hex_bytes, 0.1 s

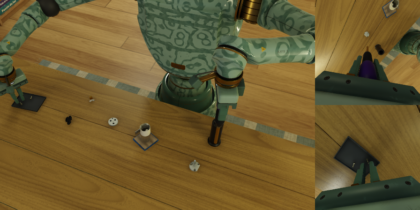R -566 964 855, 0 100 0, -78 0 -62, 13. L 169 705 574, 2 100 0, 4 0 100, 35. Base. Camera 989, -1 76 65, 100 1 0

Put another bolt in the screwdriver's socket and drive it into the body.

800800800800800800CA2800800800800800800FED800800800
